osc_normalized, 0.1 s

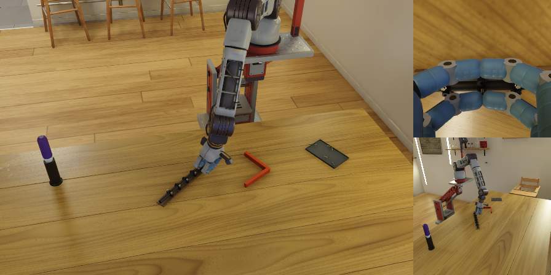R 711 -366 31, -20 -17 -96, 63 -78 0, 0, tips 18 -6 129, 18 4 129, -18 7 130, -18 -7 130. Base. Camera 1802 -615 1125, -75 17 -64, 22 98 1

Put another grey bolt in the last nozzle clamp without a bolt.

[-0.005, 0.007, -0.012, 0.000, 0.000, 0.000, 1.00, 0.000, 0.007, 0.000, 0.000, -0.006, -0.006, 0.000, -0.007, -0.006, 0.000, 0.006, -0.006, 0.000, 0.000, 0.000]
